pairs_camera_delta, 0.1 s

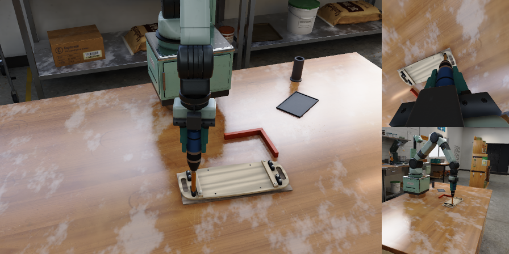R 8 45 947, -1 82 57, -100 -3 3, 36. Camera 1541, 0 -81 -59

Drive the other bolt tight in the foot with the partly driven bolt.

position x=+0 y=+3 z=+2 rotation rx=+0.3 ry=+0.1 rz=+0.0 grip=-9
